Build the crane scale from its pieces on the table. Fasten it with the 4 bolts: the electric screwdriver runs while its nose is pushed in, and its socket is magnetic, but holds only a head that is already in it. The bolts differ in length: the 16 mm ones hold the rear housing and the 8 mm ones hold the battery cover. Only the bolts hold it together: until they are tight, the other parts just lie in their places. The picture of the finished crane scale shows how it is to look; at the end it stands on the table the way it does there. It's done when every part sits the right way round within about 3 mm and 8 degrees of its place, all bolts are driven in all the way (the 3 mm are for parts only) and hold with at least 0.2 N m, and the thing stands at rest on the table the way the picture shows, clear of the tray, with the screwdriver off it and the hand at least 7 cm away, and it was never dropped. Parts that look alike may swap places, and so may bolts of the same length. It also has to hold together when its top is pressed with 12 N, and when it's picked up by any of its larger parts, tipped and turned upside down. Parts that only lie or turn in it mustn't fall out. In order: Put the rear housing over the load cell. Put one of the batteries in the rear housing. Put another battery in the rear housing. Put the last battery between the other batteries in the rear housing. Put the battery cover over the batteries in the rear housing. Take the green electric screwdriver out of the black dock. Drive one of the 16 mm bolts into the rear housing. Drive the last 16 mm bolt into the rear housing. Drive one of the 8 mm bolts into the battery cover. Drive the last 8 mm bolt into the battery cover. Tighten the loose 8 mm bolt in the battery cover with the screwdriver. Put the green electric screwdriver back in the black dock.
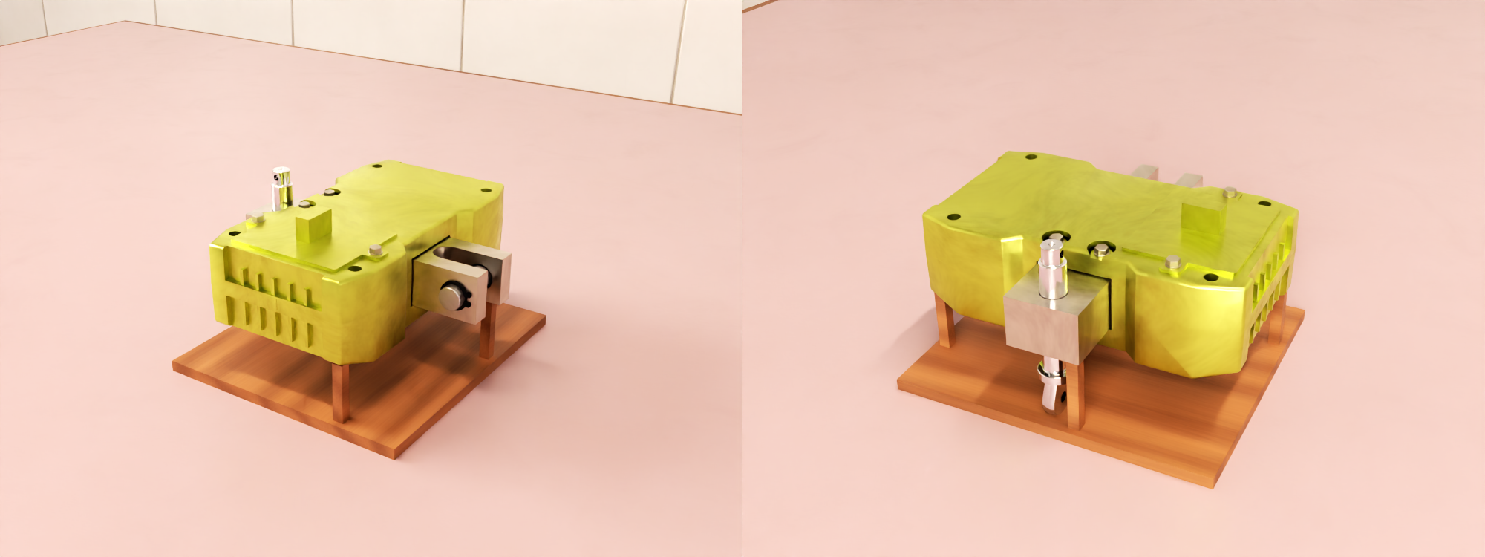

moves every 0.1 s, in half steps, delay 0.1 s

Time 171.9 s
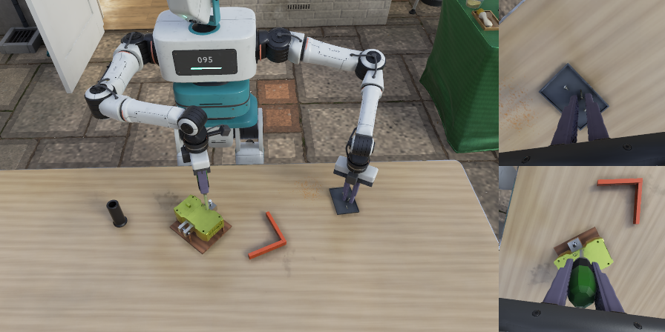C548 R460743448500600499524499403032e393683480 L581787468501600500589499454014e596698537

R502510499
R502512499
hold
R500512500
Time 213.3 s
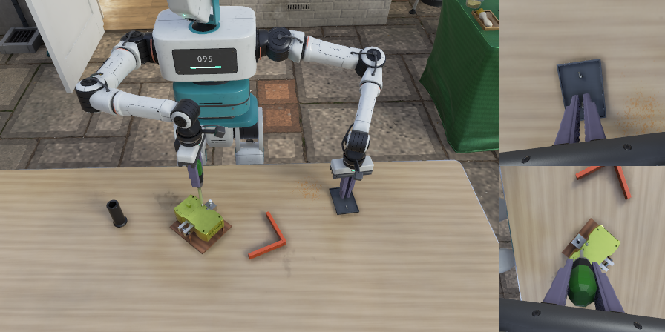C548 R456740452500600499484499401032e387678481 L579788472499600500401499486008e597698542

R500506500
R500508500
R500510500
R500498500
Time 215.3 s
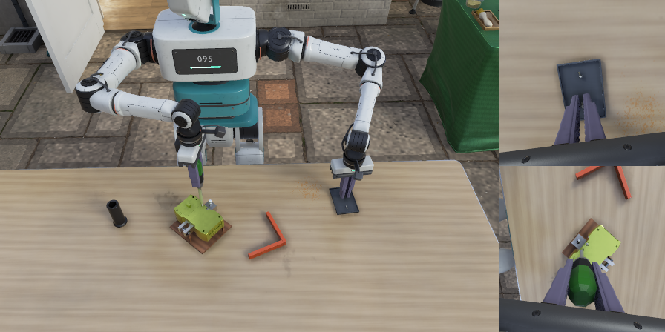C548 R456740452500600499484499401032e387678481 L579788472499600500401499486008e597698542

R498506501
R500508500
R500510500
R500512500
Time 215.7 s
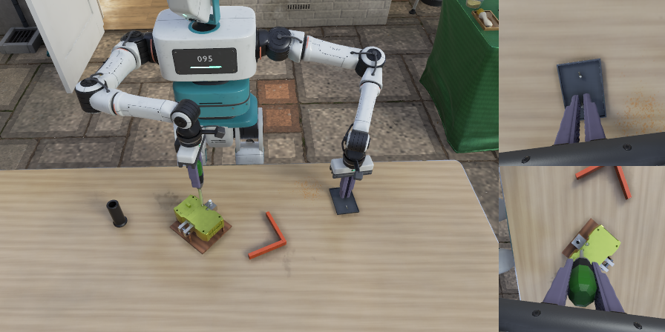C548 R456741452500600499484499401032e387679481 L579788472499600500401499486008e597698542

R498514501
R500498500
hold
hold
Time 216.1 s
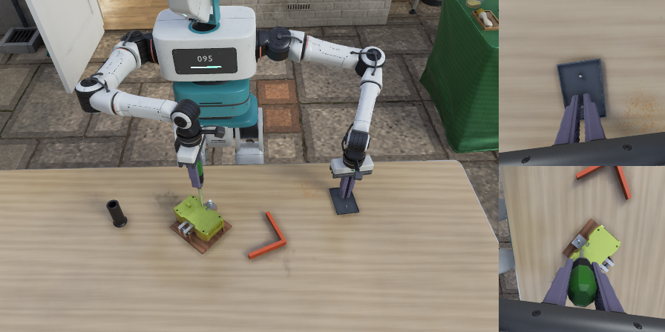C548 R456740452500600499484499401032e387679481 L579788472499600500401499486008e597698542

hold
hold
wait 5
R498502501
R498504501
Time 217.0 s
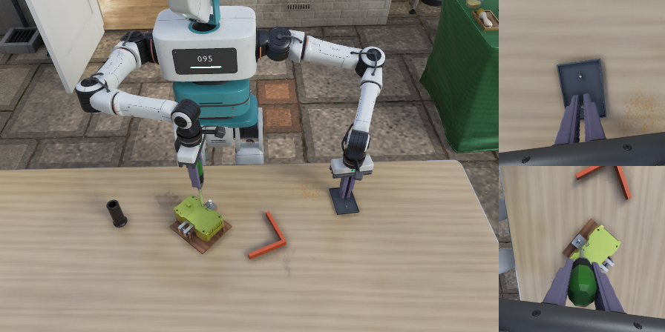C548 R456740452500600499484499401032e387679481 L579788472499600500401499486008e597698542

hold
hold
R498506501
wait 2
R498508501
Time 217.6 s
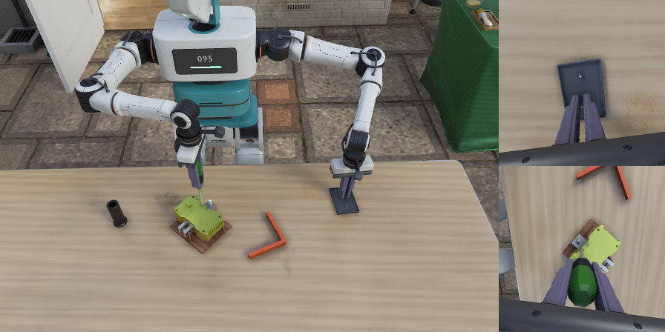C548 R456741452501600499484499401032e387679481 L579788472499600500401499486008e597698542

R498510501
R498512501
R498514501
R499514498
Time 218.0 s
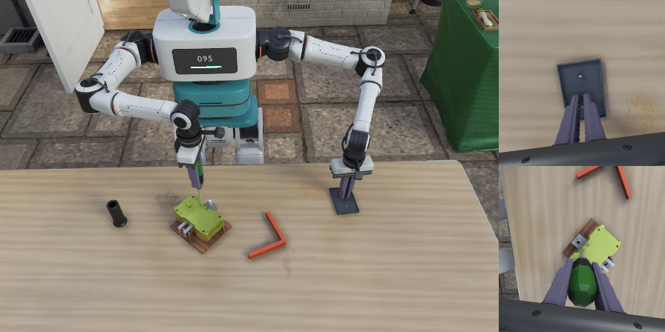C548 R456741452500600499484499401032e387679481 L579788472499600500401499486008e597698542

R499498498
R498498501
hold
hold
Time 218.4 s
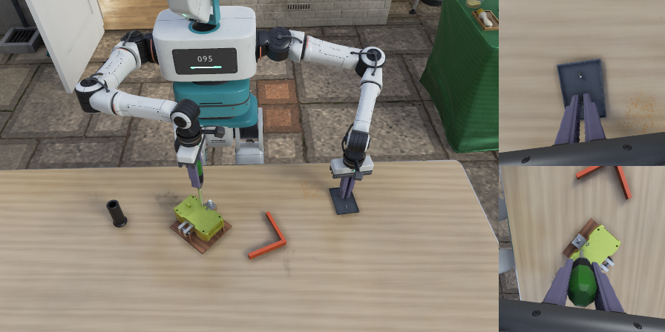C548 R456740452500600499484499401032e387679481 L579788472499600500401499486008e597698542

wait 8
R500500500
hold
R500500500
R500502500
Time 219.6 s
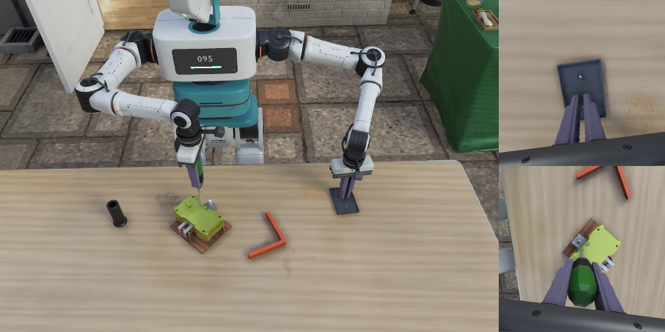C548 R456740452500600499484499401032e387679481 L579788472499600500401499486008e597698542

R500504500
R500508500
R500510500
R500512500
R500514500
R500498500
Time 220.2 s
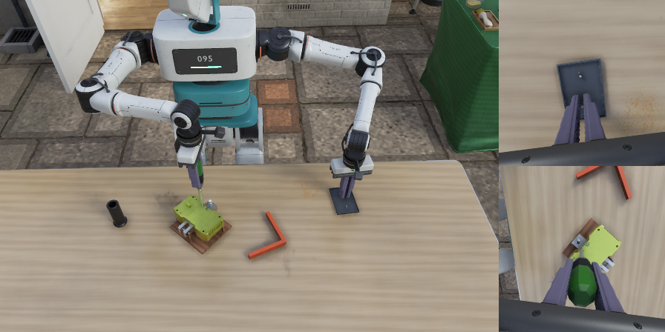C548 R456741452500600499484499401032e387679481 L579788472499600500401499486008e597698542

hold
hold
hold
hold
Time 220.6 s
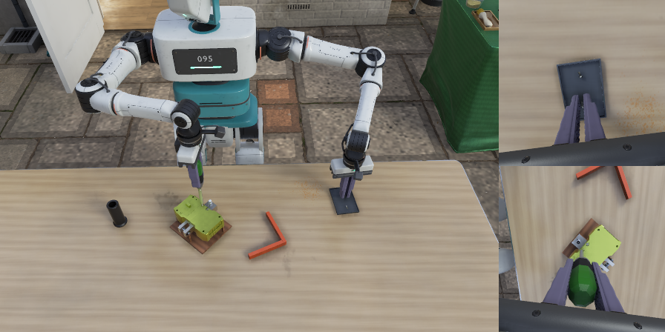C548 R456740452500600499484499401032e387679481 L579788472499600500401499486008e597698542

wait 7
R500504500
hold
R499504498
hold
R499506498
R500508500
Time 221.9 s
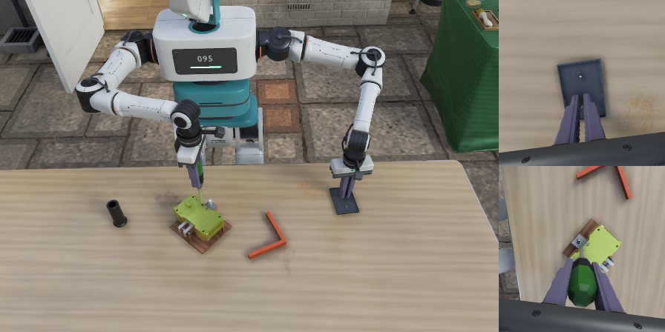C548 R456740452500600499484499401032e387679481 L579788472499600500401499486008e597698542

R500508500
R499510498
R499514498
R499516498
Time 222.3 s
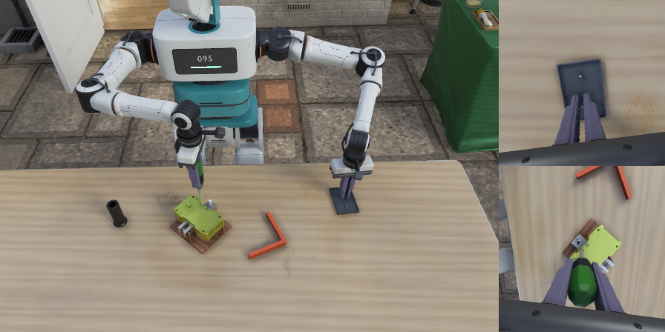C548 R456741452500600499484499401032e387679481 L579788472499600500401499486008e597698542

R498516501
R498498501
hold
R500492500
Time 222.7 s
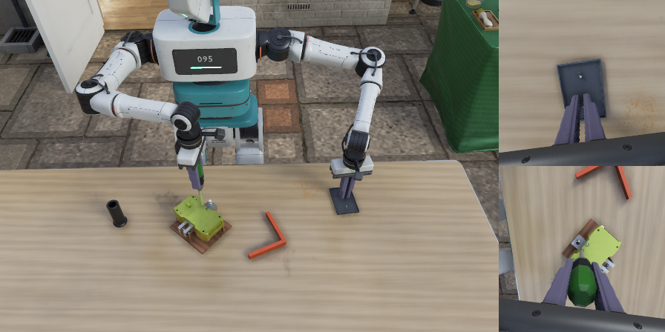C548 R456741452501600499484499401032e387680481 L579788472499600500401499486008e597698542

hold
hold
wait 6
R498500501
R496502501
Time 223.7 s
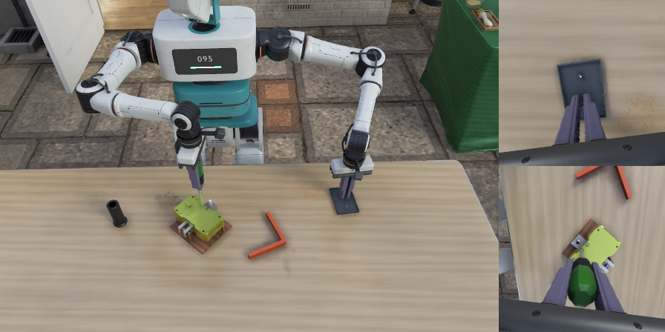C548 R456741452500600499484499401032e387679481 L579788472499600500401499486008e597698542

R496504501
R496504501
R498504501
hold
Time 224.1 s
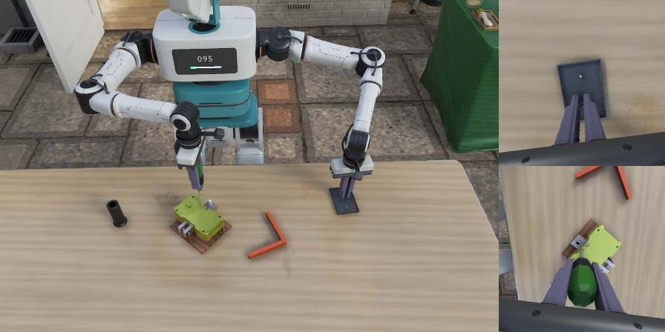C548 R456742452501600499484499401032e386680481 L579788472499600500401499486008e597698542

hold
hold
hold
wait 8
R499498503
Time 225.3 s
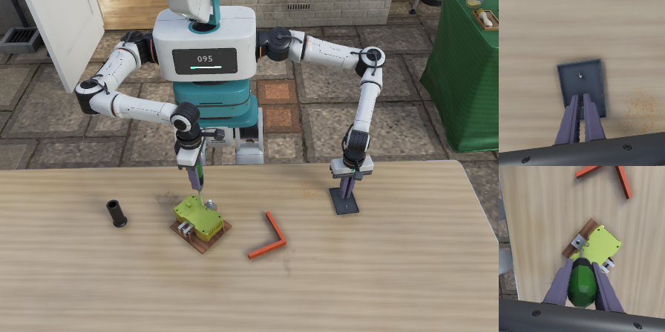C548 R455743452501600499484499401032e386680481 L579788472499600500401499486008e597698542

R498498501
R497498497
R499498496
hold
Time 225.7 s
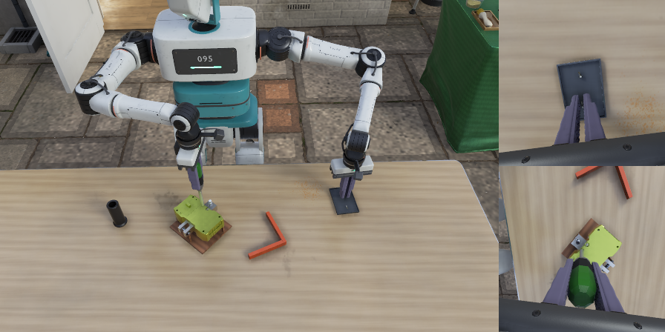C548 R455743452501600500484500401032e386680481 L579788472499600500401499486008e597698542

R503498501
R501498502
hold
R498498501
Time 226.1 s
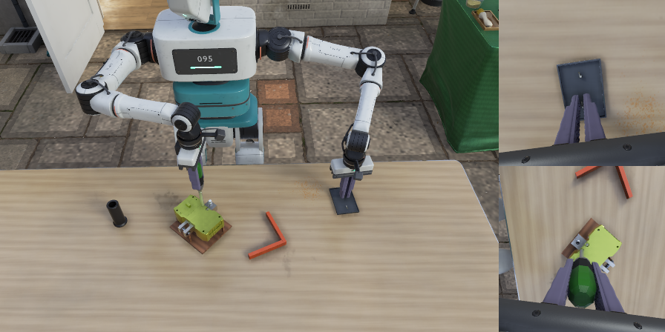C548 R456743452500600499484499401032e387680481 L579788472499600500401499486008e597698542

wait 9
R498502501
R498506501
R498512501
R497516499
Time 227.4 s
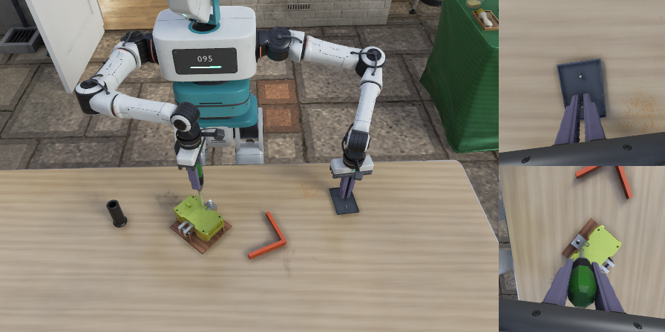C548 R455743452501600499484499401032e386680481 L579788472499600500401499486008e597698542

R497514499
R498514501
R498514501
R497516499
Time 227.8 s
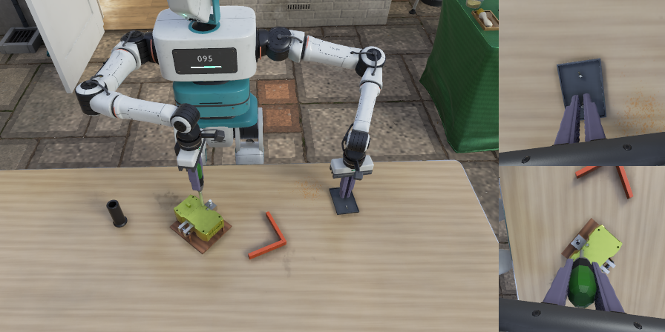C548 R455744452501600499484499401032e386681481 L579788472499600500401499486008e597698542

R497516499
hold
R498516501
hold
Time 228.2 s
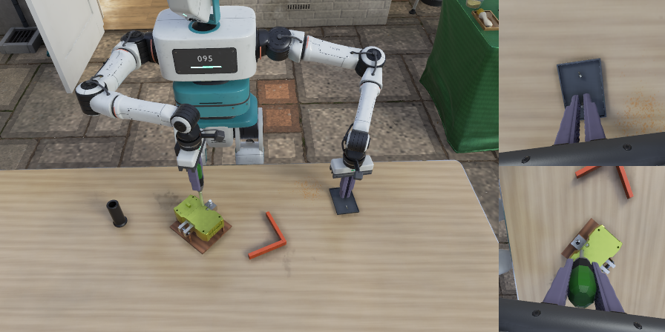C548 R455744452501600499484499401032e386681481 L579788472499600500401499486008e597698542

R497516499
R497516499
hold
hold
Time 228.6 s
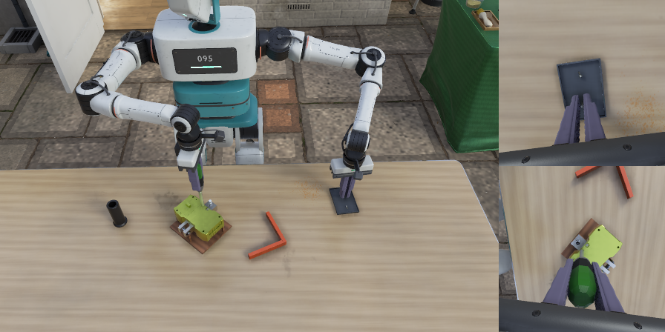C548 R455744452501600499484499401032e386681481 L579788472499600500401499486008e597698542

hold
hold
hold
hold
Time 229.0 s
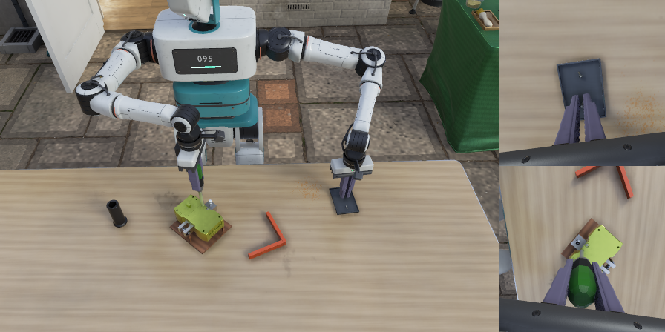C548 R455744452501600499484499401032e386681481 L579788472499600500401499486008e597698542

hold
Re501522497
R498516501
hold
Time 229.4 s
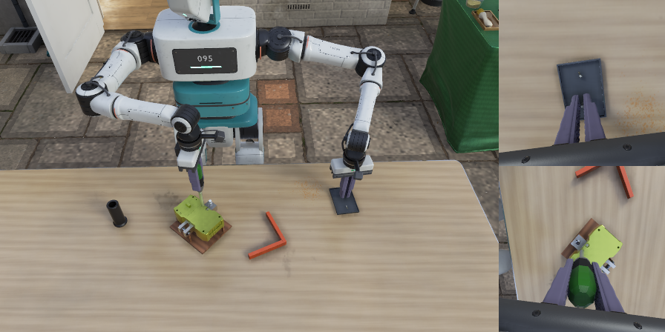C548 R455744452501600499484499401032e386683481 L579788472499600500401499486008e597698542

hold
hold
R497516499
hold
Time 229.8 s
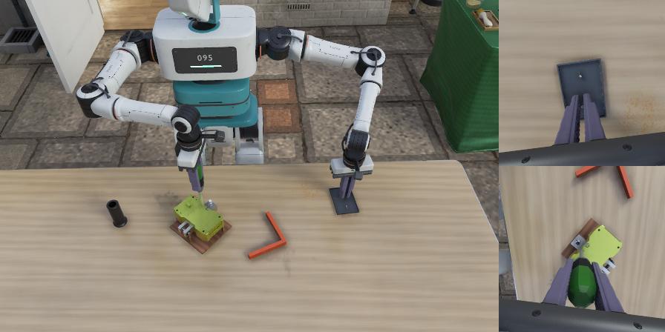C548 R456745452501600499484499401032e386683481 L579788472499600500401499486008e597697541

hold
hold
hold
hold
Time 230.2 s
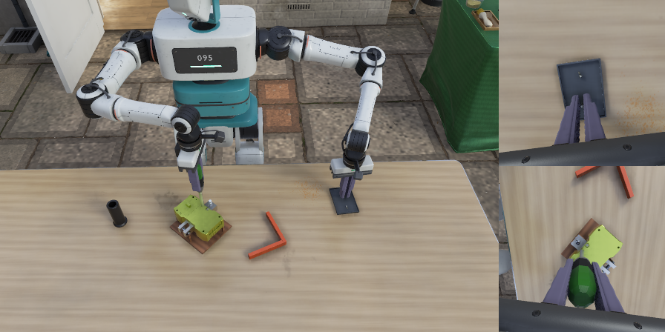C548 R455745452501600499484499401032e386683481 L579788472499600500401499486008e597697541

R497516499
hold
hold
hold
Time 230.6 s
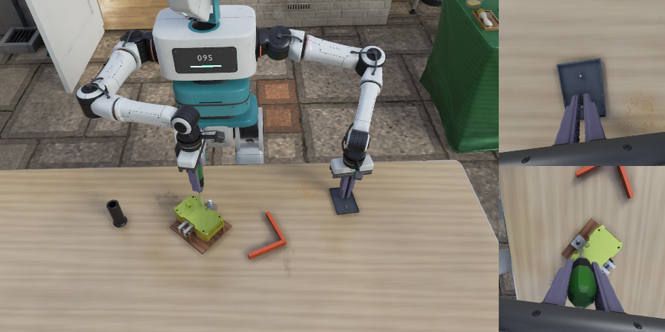C548 R455745452501600499484499401032e386683481 L579788472499600500401499486008e597697541

hold
R498516501
hold
hold
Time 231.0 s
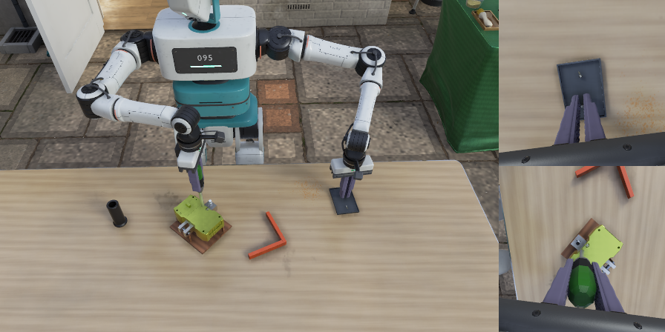C548 R455745452501600499484499401032e386684481 L579788472499600500401499486008e597697541

R497516499
hold
hold
L499506498
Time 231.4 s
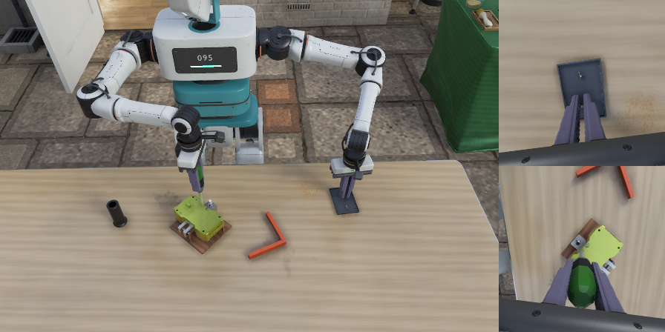C548 R456745452501600499485499401032e386684481 L579788472499600500401499486008e597697541

L499510498
L500510500
L500508500
L502508499
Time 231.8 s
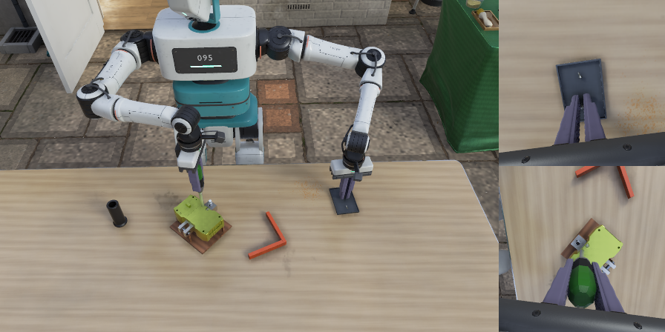C548 R456745452501600499484499401032e386684481 L579789472499600500401499486008e596698541

L501508497
L499506498
L497504499
hold
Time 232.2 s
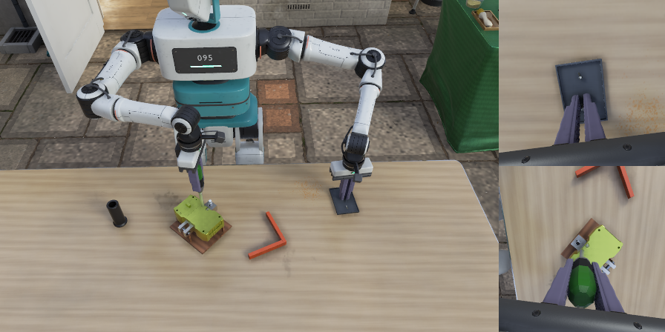C548 R456745452501600499484499401032e386684481 L579791472499600500401499486008e596698541

hold
L499502498500500500497
hold
hold
hold
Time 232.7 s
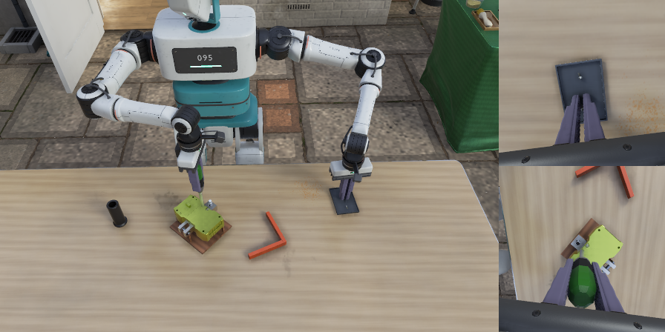C548 R456745452501600499484499401032e386684481 L579791472499600500401499486002e596698541

L499502498500500500497
hold
hold
hold
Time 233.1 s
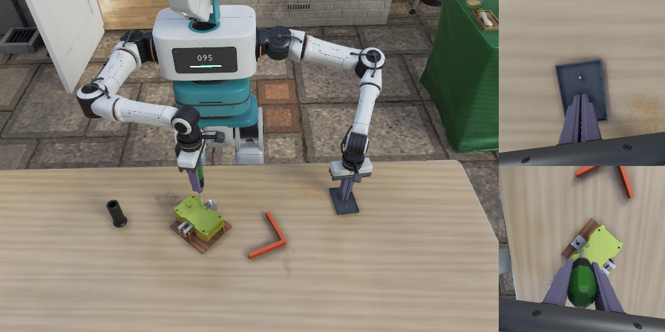C548 R456745452501600499484499401032e386684481 L578791472499600500401499486002e596698541

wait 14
R497518499
hold
hold
hold
hold
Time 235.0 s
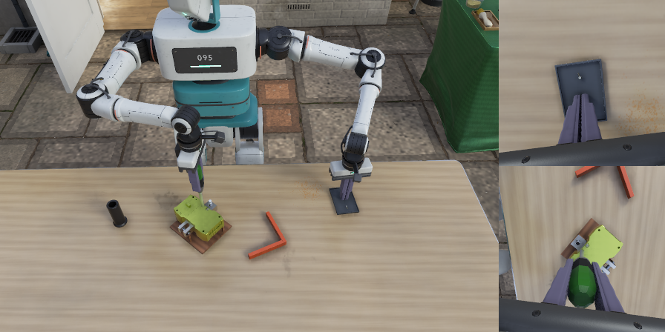C548 R455745452501600499484499401032e386684481 L578791472499600500401499486002e596698541

hold
hold
hold
hold
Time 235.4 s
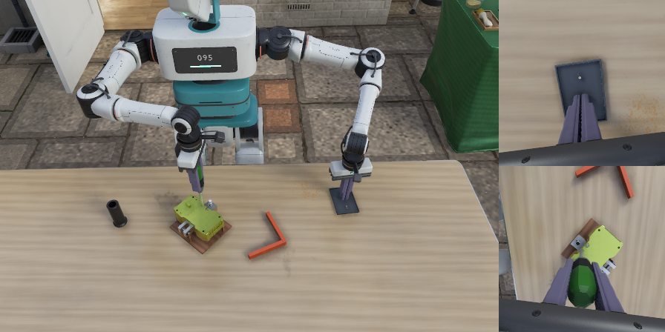C548 R456745452501600499484499401032e386684481 L578791472499600500401499486002e596699541

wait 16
R497516499 L500500500
R498514501 L500490500
R498512501 L497474499501500502500
R498506501 L488452495501496504500
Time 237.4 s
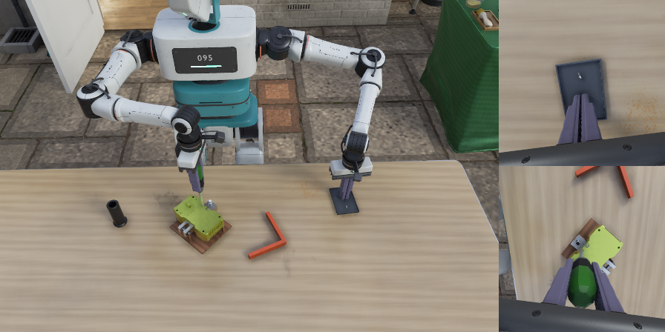C548 R456745452501600499484499401032e386684481 L578789472499600500401499486002e596698541

R498500501 L472442496501488510500
R498494501 L436452495502474525500
R498490501 L404468495505460536500
R498484501 L388480491508456539500
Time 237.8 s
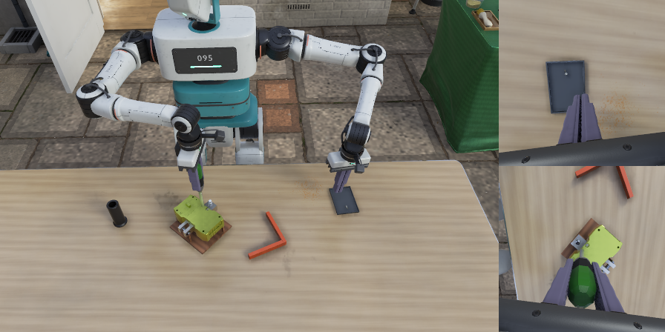C548 R456744452501600499484499401032e386683481 L568778471486599499405486472002e597696543

R498476501 L385486488509456541500
R503474501 L386488490513456542500
R504472501 L389486489516458543500
R505470503 L391486488520460542500
